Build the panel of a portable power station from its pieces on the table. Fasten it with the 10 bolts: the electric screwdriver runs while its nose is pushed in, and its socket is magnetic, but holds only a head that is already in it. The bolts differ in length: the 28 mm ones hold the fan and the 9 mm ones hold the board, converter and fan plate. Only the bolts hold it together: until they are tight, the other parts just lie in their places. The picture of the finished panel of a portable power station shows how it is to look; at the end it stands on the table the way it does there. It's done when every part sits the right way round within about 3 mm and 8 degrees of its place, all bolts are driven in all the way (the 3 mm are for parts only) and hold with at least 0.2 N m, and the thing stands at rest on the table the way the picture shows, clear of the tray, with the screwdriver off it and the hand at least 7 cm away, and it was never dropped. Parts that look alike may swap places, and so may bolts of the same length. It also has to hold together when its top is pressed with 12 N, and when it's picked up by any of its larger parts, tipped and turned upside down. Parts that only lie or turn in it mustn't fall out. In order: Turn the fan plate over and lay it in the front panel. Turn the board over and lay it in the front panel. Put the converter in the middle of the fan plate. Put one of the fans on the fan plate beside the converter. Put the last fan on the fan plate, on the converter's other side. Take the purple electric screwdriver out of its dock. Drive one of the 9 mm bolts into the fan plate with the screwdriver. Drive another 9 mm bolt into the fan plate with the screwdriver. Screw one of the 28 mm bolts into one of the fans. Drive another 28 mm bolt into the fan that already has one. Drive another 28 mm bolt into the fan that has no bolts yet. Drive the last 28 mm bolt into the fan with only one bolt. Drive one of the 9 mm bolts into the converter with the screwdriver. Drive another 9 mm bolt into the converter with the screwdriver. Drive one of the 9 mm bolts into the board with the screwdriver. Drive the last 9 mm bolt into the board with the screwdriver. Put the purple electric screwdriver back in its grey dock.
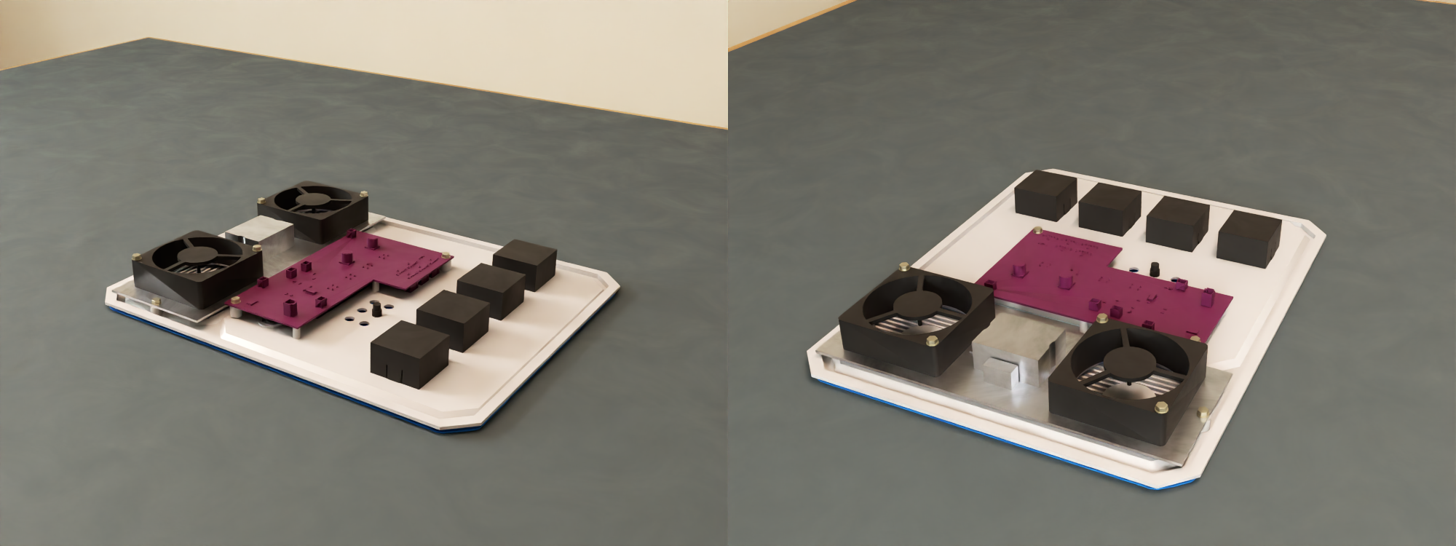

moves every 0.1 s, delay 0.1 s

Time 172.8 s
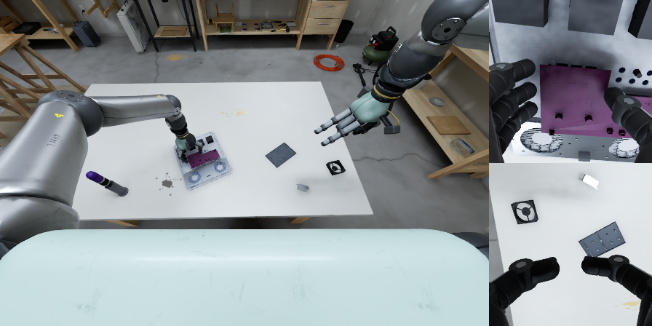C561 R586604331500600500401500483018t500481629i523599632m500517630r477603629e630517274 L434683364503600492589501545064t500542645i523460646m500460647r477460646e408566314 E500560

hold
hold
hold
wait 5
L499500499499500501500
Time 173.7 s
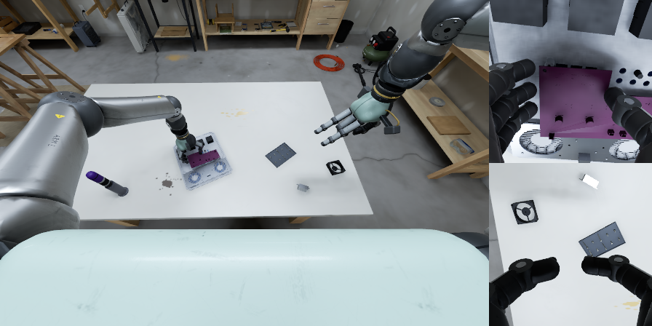C561 R586604331500600500401500483018t500481629i523599632m500517630r477603629e630517274 L434683364503600492589501545064t500542645i523460646m500460647r477460646e408566314 E500560

L500500500497500502500
L501500500496500503500t500499500
hold
hold
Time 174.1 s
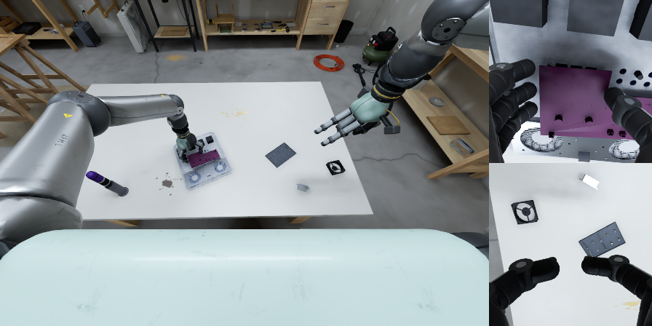C561 R586604331500600500401500483018t500481629i523599632m500517630r477603629e630517274 L434683365501599488589505545063t500541645i523460646m500460647r477460646e413567316 E500560

hold
Lt500497500i500503500m500503500r500503500
Lt500493500i500507500m500507500r500507500
Lt500490500i500510500m500510500r500510500
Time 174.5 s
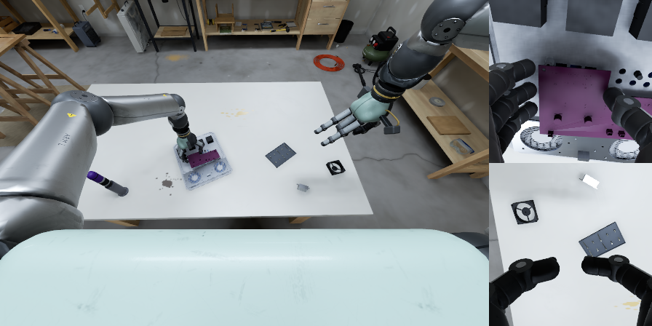C561 R586604331500600500401500483018t500481629i523599632m500517630r477603629e630517274 L434683365501599488589505545062t500541645i523461646m500461647r477461646e413567316 E500560

Lt500488500i500511500m500511500r500511500
Lt500496500i500501500m500501500r500501500
Lt500493499i500502499m500502499r500502499
Lt500489498i500504499m500504499r500504499
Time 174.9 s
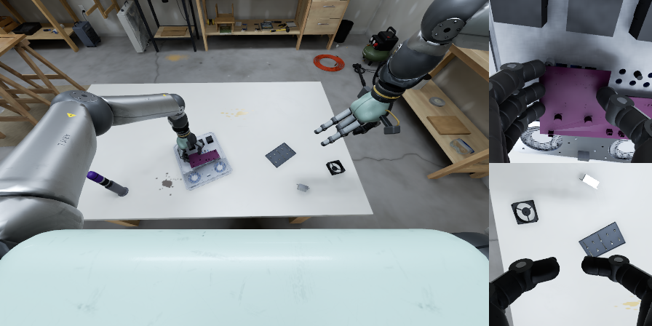C561 R586604331500600500401500483018t500481629i523599632m500517630r477603629e630517274 L434683365501599488589505545048t500534645i523468647m500468647r477468647e413567316 E500560

Lm500505499r500505499
Lt500491498r500505499
L500501499
hold
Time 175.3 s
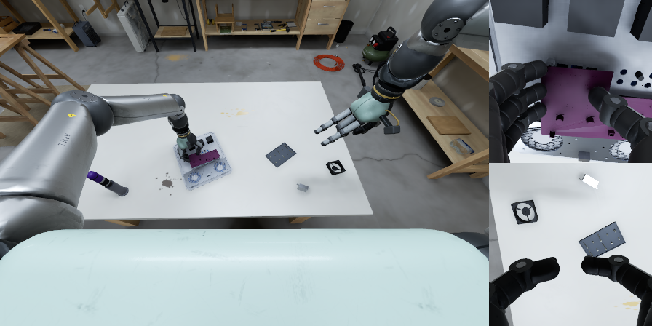C561 R586604331500600500401500483018t500481629i523599632m500517630r477603629e630517274 L434683365500599488589505545037t500525643i523471646m500470646r477470646e413567316 E500560

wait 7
Lt500500501
Lt500505501i500497500m500498500r500498500
L500499499t500513503i500492501m500492501r500492501
Lt500518503i500489501m500489501r500490501
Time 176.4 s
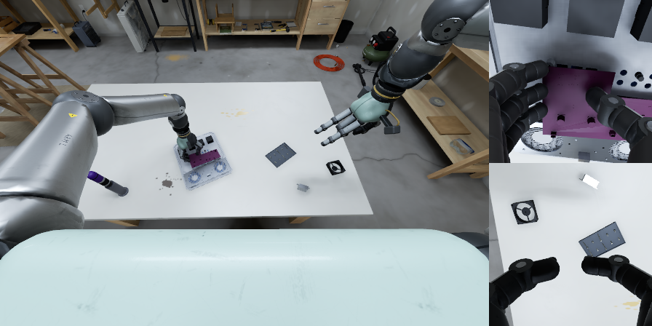C561 R586604331500600500401500483018t500481629i523599632m500517630r477603629e630517274 L434683365500599488589505545044t500529644i523467647m500467647r477467646e413567316 E500560

Lt500518502r500491501
Lt500515501i500495500m500495500
Lt500512500r500498500
hold
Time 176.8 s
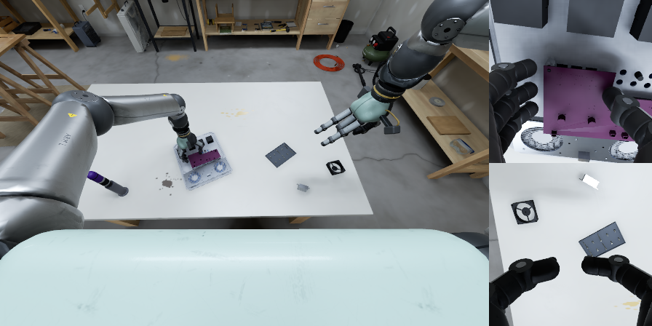C561 R586604331500600500401500483018t500481629i523599632m500517630r477603629e630517274 L434683365500599488589505545065t500543645i523460647m500460647r477460647e413567316 E500560

hold
L500499499t500501500
Lt500496500
hold
Lt500496500
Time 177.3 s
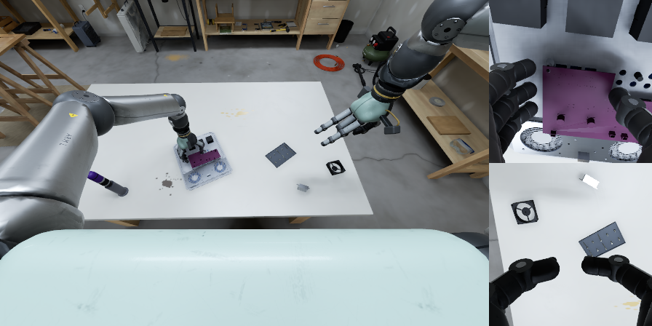C561 R586604331500600500401500483018t500481629i523599632m500517630r477603629e630517274 L434683365500599488589505545067t500545645i523460647m500460647r477460647e413567316 E500560

hold
Lt500498500
Lt500498500
Lt500498500
Lt500497500
hold
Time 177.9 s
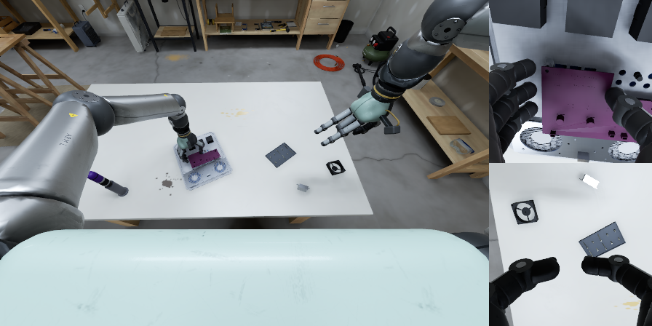C561 R586604331500600500401500483018t500481629i523599632m500517630r477603629e630517274 L434683365500599488589505545065t500542645i523460647m500460647r477460647e413567316 E500560

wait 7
Lt500500499
hold
hold
Lt500501501
Lt500501501
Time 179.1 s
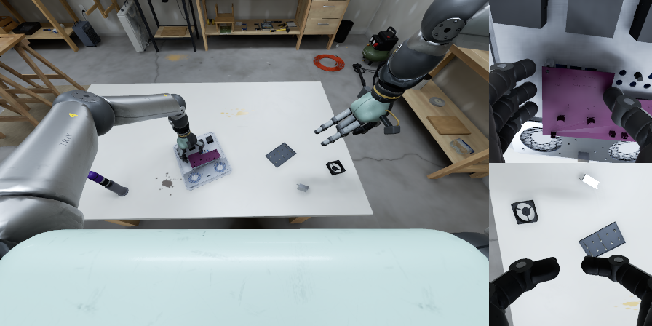C561 R586604331500600500401500483018t500481629i523599632m500517630r477603629e630517274 L434683365500599488589505545063t500541644i523460647m500460647r477460647e413567316 E500560

hold
hold
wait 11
L499501498501500499500
L499502497502500498500
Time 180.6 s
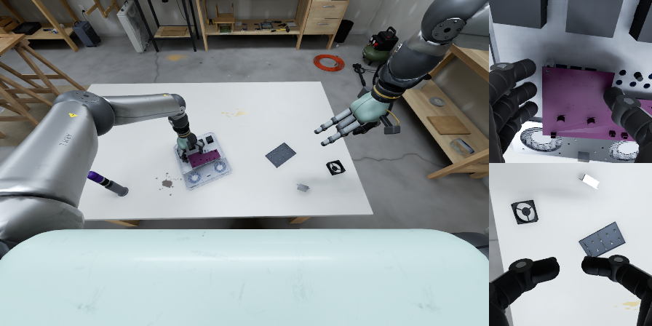C561 R586604331500600500401500483018t500481629i523599632m500517630r477603629e630517274 L434683365500599488589505545064t500541645i523460647m500460647r477460647e413567316 E500560

L498502497501500498500t500496500i500504500m500504500r500504500
Lt500493500i500507500m500507500r500507500
L499501498t500489500i500510500m500510500r500510500
L499501498500500500500t500488500i500511500m500511500r500510500
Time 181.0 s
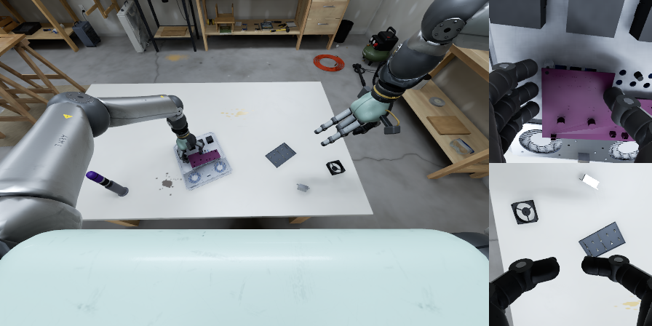C561 R586604331500600500401500483018t500481629i523599632m500517630r477603629e630517274 L434684365503599490589502545058t500540645i523464647m500464647r477464647e411567315 E500560

Li500501500m500500499r500500499
Lt500497499i500501499m500502499r500502499
Lt500497498i500501499
Lt500497499m500502500r500502500
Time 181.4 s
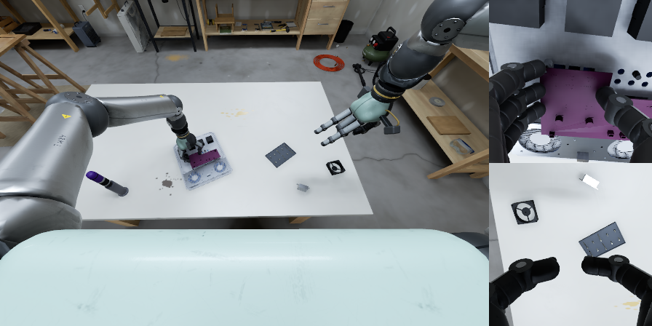C561 R586604331500600500401500483018t500481629i523599632m500517630r477603629e630517274 L434684365503599490589501545048t500534645i523469646m500469646r477468646e410567315 E500560

Lt500496499i500502500m500502500r500502500
Lt500495499i500503500m500503500r500502500
Lt500494499r500503500
Lt500493499
Lt500492498i500503499m500504499r500503499
Lt500491498i500504499r500504499
Lt500490498
Li500505499m500505499
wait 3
L499499498
L499497498
L499492499
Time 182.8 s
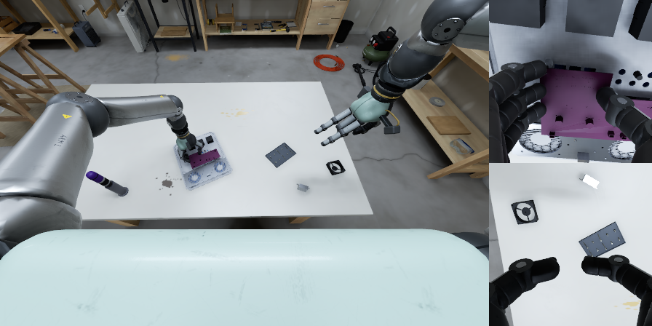C561 R586604331500600500401500483018t500481629i523599632m500517630r477603629e630517274 L434684365503599490589502545047t500534644i523470646m500469646r477469646e410567315 E500560

L499487500r500505499
L499483499
L500480499
L500481499
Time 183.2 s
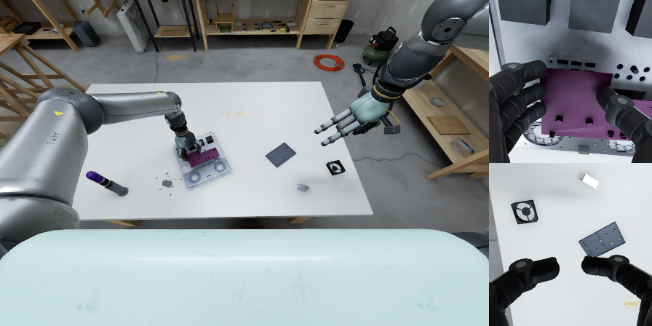C561 R586603331500600500401500483018t500481629i523599632m500517630r477603629e630517274 L434678365503599490589502545047t500534644i523470646m500469646r477469646e408562315 E500560

L500484499
L500490499
L500496499
hold
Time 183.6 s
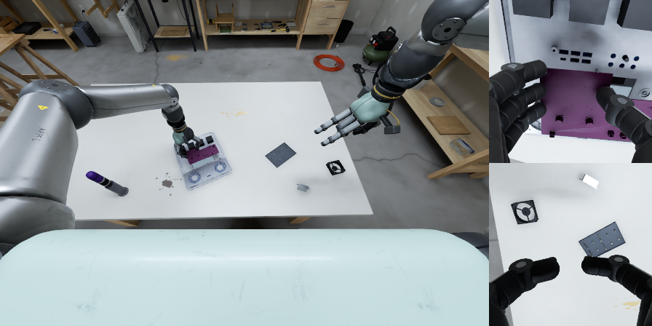C561 R586604331500600500401500483018t500481629i523599632m500517630r477603629e630517274 L434673365503599490589502545047t500534644i523470646m500469646r477469646e406560315 E500560

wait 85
L500500499
L500503499499500500500
L500507500498501500500
L500514501497502501500
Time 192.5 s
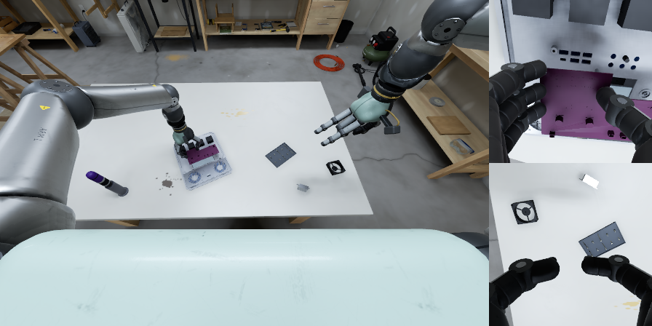C561 R586604331500600500401500483018t500481629i523599632m500517630r477603629e630517274 L434674365503599489589503545047t500534644i523470646m500469646r477469646e409561316 E500560

L500518502496502501500
L499517501
L499512500499501500500
L499508499
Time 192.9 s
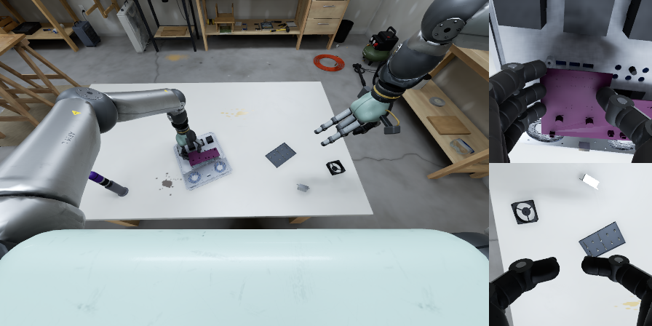C561 R586604331500600500401500483018t500481629i523599632m500517630r477603629e629517274 L434682366501599484590506542047t500534644i523470646m500469646r477469646e417567317 E500560

L500504498
L499502498
L500501498
hold
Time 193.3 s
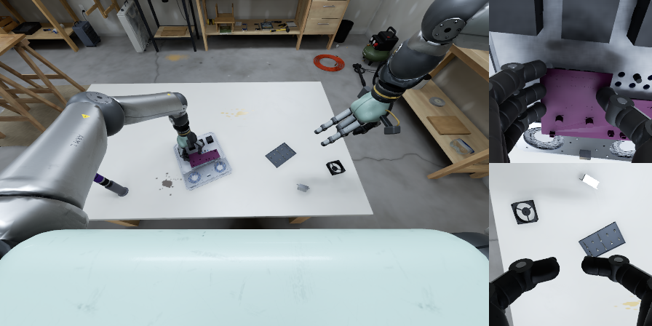C561 R586604331500600500401500483018t500481629i523599632m500517630r477603629e630517274 L434684366501599484591506542047t500534644i523470646m500469646r477469646e418569317 E500560

hold
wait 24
Lt500489498
L500500499
L500499500499500500500
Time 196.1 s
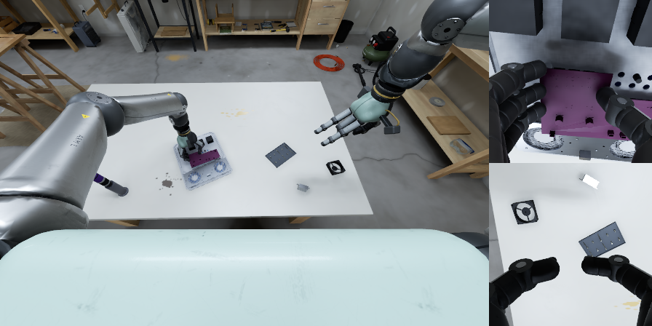C561 R586604331500600500401500483018t500481629i523599632m500517630r477603629e630517274 L434684366501599484591506542047t500534644i523470646m500469646r477469646e418569318 E500560

hold
hold
L500499499
L501499499
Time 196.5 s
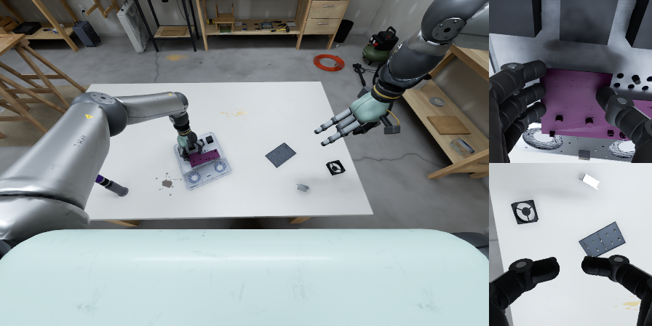C561 R586604331500600500401500483018t500481629i523599632m500517630r477603629e630517274 L434684366501599483591506542047t500534644i523469646m500469646r477469646e419569318 E500560

hold
L500499499
L499499499500500499500
hold
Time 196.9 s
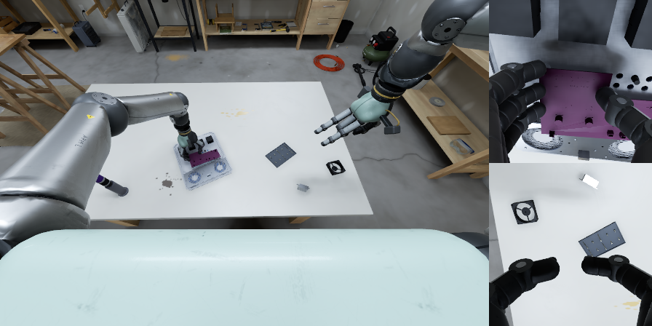C561 R586604331500600500401500483018t500481629i523599632m500517630r477603629e630517274 L434684367501599483591506542047t500533644i523469646m500469646r477469646e420569318 E500560

L499499498
L498499498
L498499499500499499500
hold
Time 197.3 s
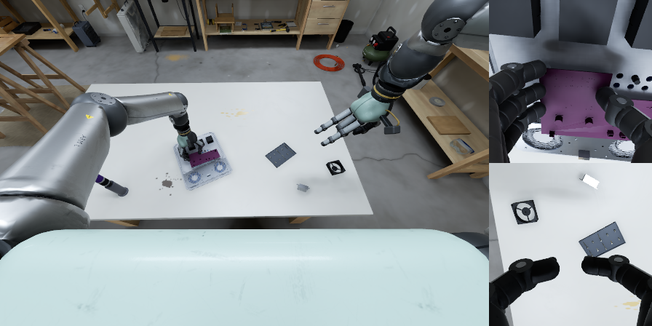C561 R586604331500600500401500483018t500481629i523599632m500517630r477603629e630517274 L434684366502599483590505542047t500533644i523469646m500469646r477469646e419569318 E500560

L499499499
hold
L500500500500501499500
hold
hold
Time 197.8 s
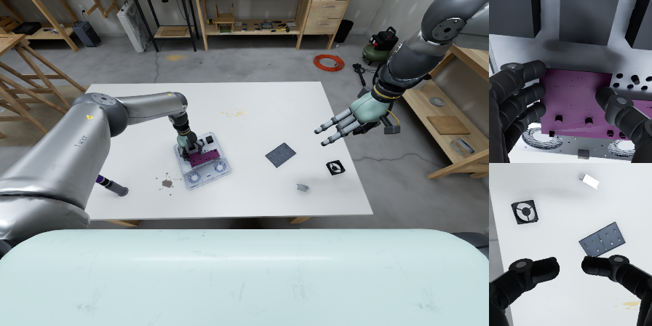C561 R586604331500600500401500483018t500481629i523599632m500517630r477603629e630517274 L434684367503598483591505542047t500533644i523469646m500469646r477468646e420570318 E500560

L499500499500500499500
hold
L499501499500499499500
hold
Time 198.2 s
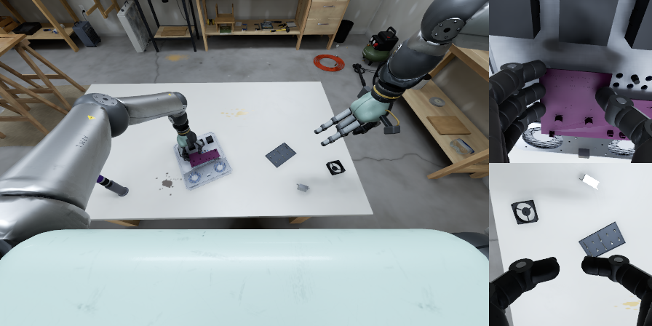C561 R586604331500600500401500483018t500481629i523599632m500517630r477603629e630517274 L434684367504598482591504542047t500533644i523469646m500469646r477468646e420570318 E500560

L498501499500500499500
hold
hold
hold
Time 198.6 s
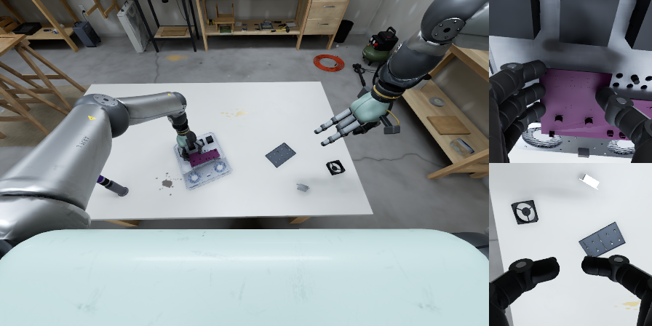C561 R586604331500600500401500483018t500481629i523599632m500517630r477603629e629517274 L434684367505598482591504542047t500533644i523469646m500469646r477469646e420570318 E500560

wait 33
L498501499500500499500
L498502499
hold
L499503499501500500500
L498503498503500501500
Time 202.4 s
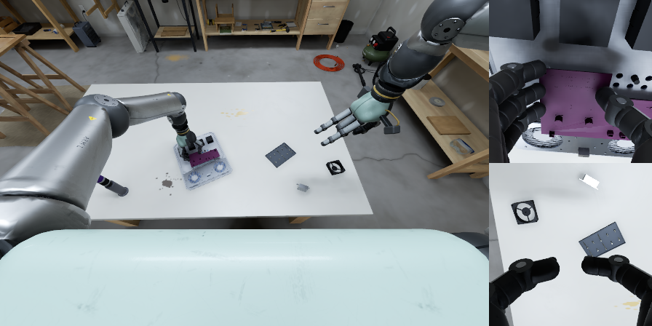C561 R586604331500600500401500483018t500481629i523599632m500517630r477603629e629517274 L434684367505598482591503542047t500533644i523469646m500469646r477469646e420570318 E500560

L498503498504500501500
L498503498503500501500
L499503498503500501500
L499503498504500501500
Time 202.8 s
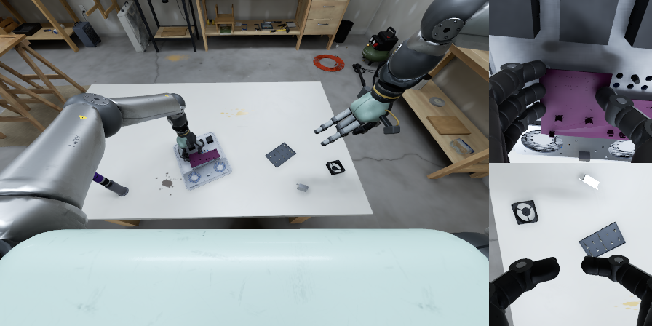C561 R586604331500600500401500483018t500481629i523599632m500517630r477603629e629517274 L434684367503599486591503542047t500533644i523469646m500469646r477469646e415569317 E500560

L499503498504499501500
L499502498503499501500
L499501498502500501500
hold
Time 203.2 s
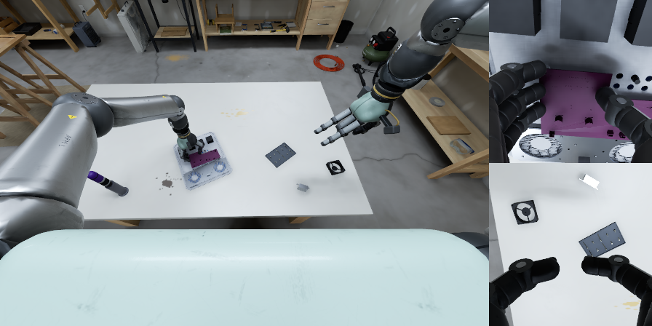C561 R586604331500600500401500483018t500481629i523599632m500517630r477603629e629517274 L434684366501600491591503542047t500533644i523469646m500469646r477469646e412567316 E500560

L499500498501500500500
hold
L499500498501499500500t500493499i500503500m500503500r500503500
Lt500499500i500497500m500498500r500498500
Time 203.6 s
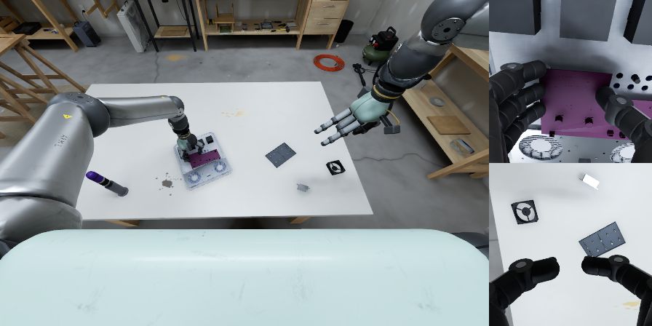C561 R586604331500600500401500483018t500481629i523599632m500517630r477603629e630517274 L434684366501600493591502542047t500533644i523469646m500469646r477469646e410567315 E500560

Lt500506500i500493500m500493500r500493500
Lt500508500i500492500m500492500r500492500
Lt500509501i500491501r500494500
L500500499500500500500t500508501i500496501m500497500
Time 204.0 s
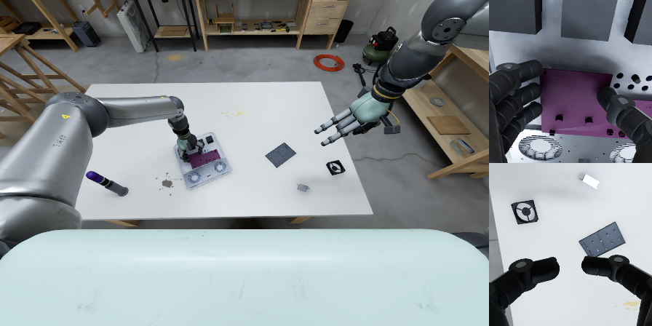C561 R586604331500600500401500483018t500481629i523599632m500517630r477603629e630517274 L434684366501600493590502543057t500537644i523463646m500462646r477462647e410567315 E500560

Lt500507501
hold
Li500501500
hold
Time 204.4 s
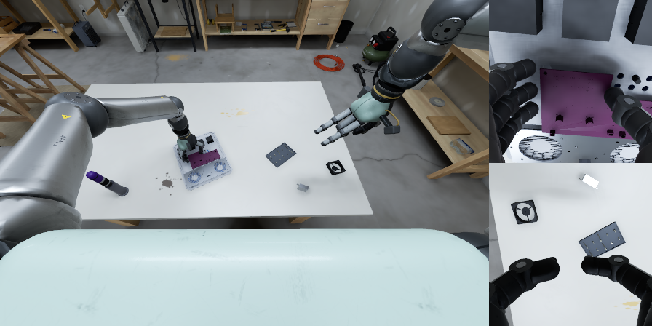C561 R586604331500600500401500483018t500481629i523599632m500517630r477603629e630517274 L434685366501600493590502543065t500543645i523460647m500461646r477461646e410567315 E500560

L499497499
L499493499t500499500
L499488499t500497500
L499485498
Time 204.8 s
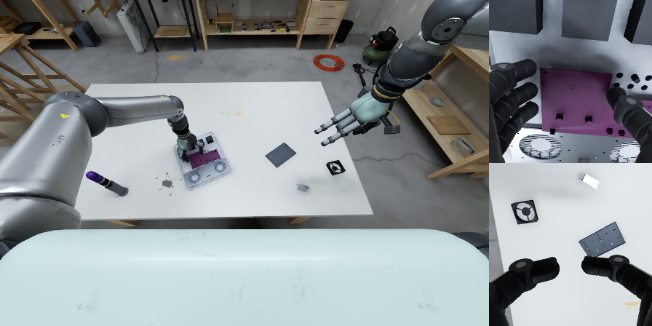C561 R586604331500600500401500483018t500481629i523599632m500517630r477603629e630517274 L434683366501600493590502543066t500544645i523461647m500461646r477461646e409565315 E500560

L500480498
L500477498
L499480499
L500486499
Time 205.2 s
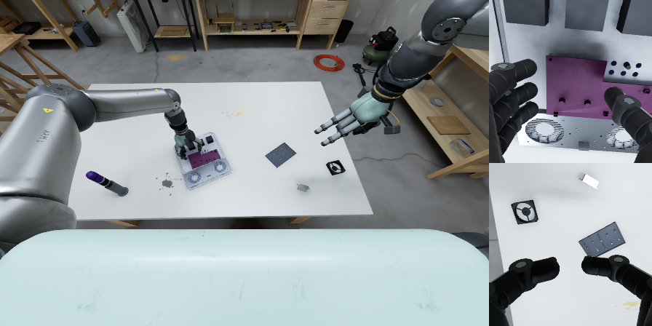C561 R586604331500600500401500483018t500481629i523599632m500517630r477603629e630517274 L434674366501600494590502543063t500542645i523461647m500461646r477461646e406560314 E500560

L500493499
hold
hold
hold
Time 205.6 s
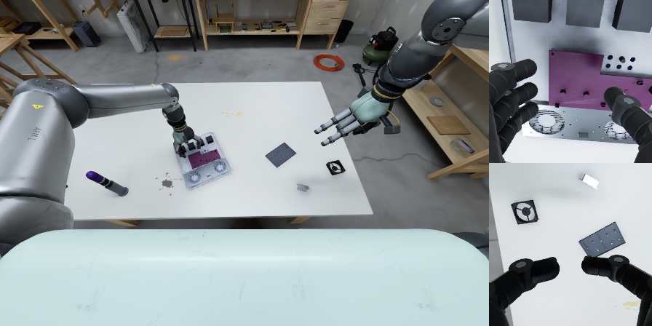C561 R586604331500600500401500483018t500481629i523599632m500517630r477603629e630517274 L434672366501600493590502543063t500542645i523461647m500461646r477461646e405559314 E500560

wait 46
Ri500502498
Rt500496505i500499500m500504505r500497502
Rt500481515i500495504m500519514r500489508
Rt500462518i500488508m500540517r500480513
Rt500450511i500482510m500545511r500477514
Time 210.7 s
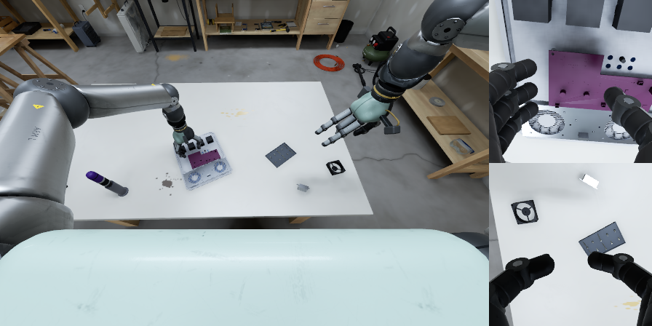C561 R586604331500600500401500483053t500465643i523591639m500536645r477592637e630517274 L434672366501600493590502543063t500542645i523461647m500461646r477461646e405559314 E500560

Rt500460503i500487507m500537502r500482510
Ri500494502
Rt500489497i500501498m500509498
Ri500503497
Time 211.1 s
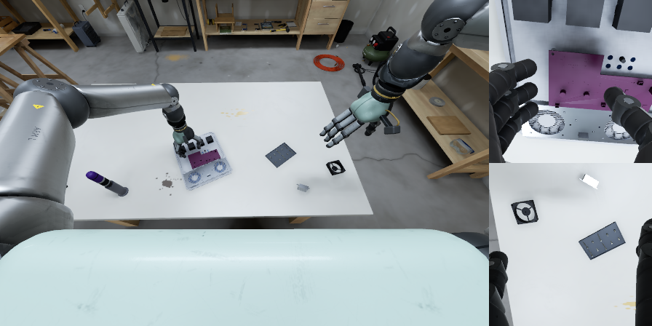C561 R586604331500600500401500483126t500426646i523573649m500572647r477575646e630517274 L434672366501600493590502543063t500542645i523461647m500461646r477461646e405559314 E500560

Rt500498499i500504497
Ri500505497
R499501498500499500500t500502500i500499498m500497500r500496500 L500497499
R498505498500497500500t500506500i500496498m500493500r500493500 L500493499
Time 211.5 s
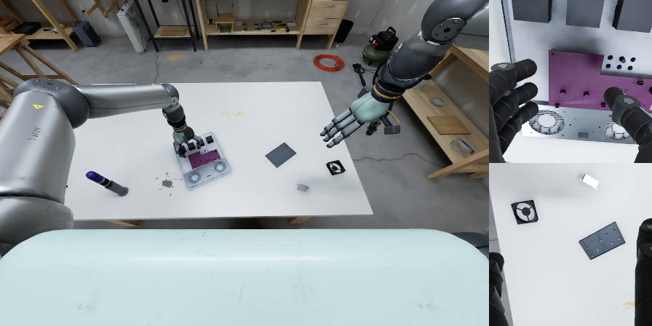C561 R586604331500600500402500483126t500425645i523573649m500573647r477573647e630517274 L434672366501600493590502543063t500542645i523461647m500461646r477461646e405559314 E500560

R497511497500494500500t500509500i500492498m500491500r500491500 L499488497500497500500
R495519495500490500500t500510500i500493498m500490500r500490500 L497480494500491501500
R494528492500486500500t500509500i500493499m500490500r500490500 L494476491500483501500
R492536490500482500500t500508499i500492499m500489500r500490499 L492477486501474502500
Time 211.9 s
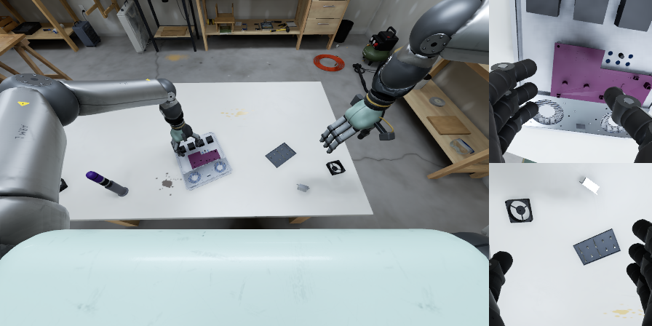C561 R583614329500600499406500465103t500437646i523561647m500559647r477559647e630520276 L432663363500600494581503559063t500542645i523461647m500461646r477461646e400555312 E500560

R490542489500479500500t500506499i500490499m500489499r500489499 L490480482501467502500
R489544489501478500500t500506500i500490500m500489500r500489500 L490479482500465502500
R488544489501478500500t500507500i500490500m500489500r500489500e498523514 L490478482500465502500
R489544489500478501500t500508500i500489500m500489500r500489500e499532514 L490478482500464502500e482490486
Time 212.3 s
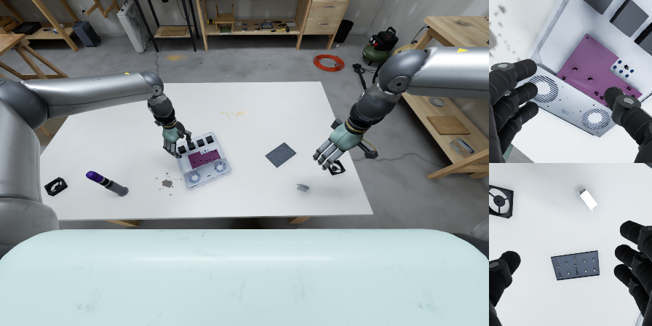C561 R579631325500600499420500440086t500443645i523550647m500547647r477548647e630528282 L429655357500600495546504589063t500542645i523461647m500461646r477461646e390552305 E500560

R490544490500478501500t500509500i500489500m500488500r500489500e500537512 L490480482500465502500e484485487
R490545490501477500500t500509500i500489500m500488500r500489500 L491480482501464501500e485484487
R490544489501478500500t500510499i500489500m500490500r500489500e496532512 L491481481500464501500e486486487
R490543489501478501500t500510499i500490500m500495500r500495500 L491480481500464501500
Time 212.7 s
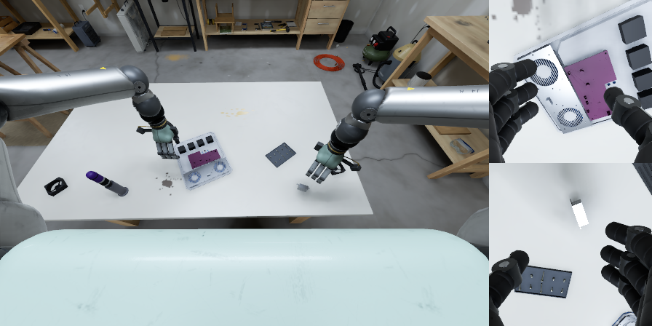C561 R575652321500600499445500416063t500453645i523537647m500533647r477535646e628543287 L425647349500600497493503600063t500542645i523461647m500461646r477461646e382546299 E500560

R493543488500481501500t500510500i500495500m500497500r500495500 L491481480500464501500e488488486
R495534493501487500500t500510500i500496500m500498500e493520509 L491479481501464501500
R497527495501493500500t500506500i500499500m500499500r500499500e496522505 L491481481500465501500e490484485
R499517498i500496500m500497500r500498500 L490481481500465501500
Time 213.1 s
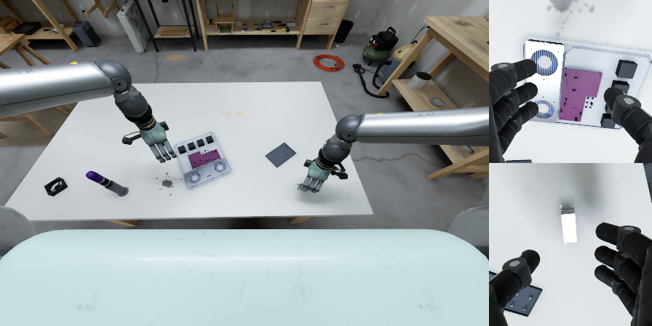C561 R572666318500600499464499407049t500463645i523531647m500531647r477530647e627552290 L421638341500600498443502582063t500542645i523461647m500461646r477461646e375539291 E500560

R501509500t500507499i500495499m500495499r500495499e499511500 L491478483501464501500e489489484
R501504499500500500500t500511498i500493499m500493499r500493499 L491480482500464501500e490488484
Rt500512498i500494499r500494499 L492481483500467500500
Rt500500501i500503501m500504501r500503501 L494485484500473500500e492495486
